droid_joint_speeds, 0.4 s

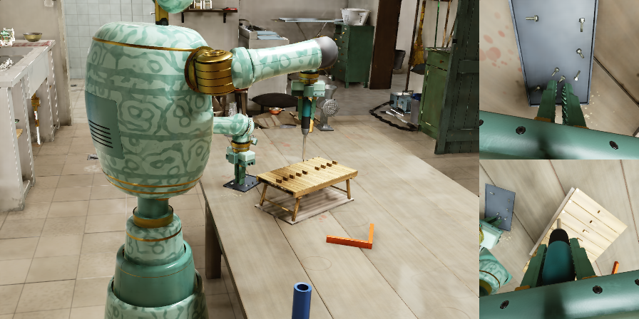R joints 105 25 -107 79 -108 95 -22, 543 -141 1045, 0 -1 -100, 71 -71 1, 31. L joints 36 9 -59 84 69 -115 -87, 399 33 785, 0 0 -100, -2 -100 0, 10. Torso joints 381. Base. Camera -815 -1275 1507, 64 69 -34, 74 -67 2

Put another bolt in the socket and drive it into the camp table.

[0.00, 0.00, 0.00, 0.01, 0.00, 0.00, 0.00, 1.00, 0.00, 0.00, 0.00, 0.00, 0.00, 0.00, 0.00, 0.91, 0.000, 0.000, 0.000, 0.000]
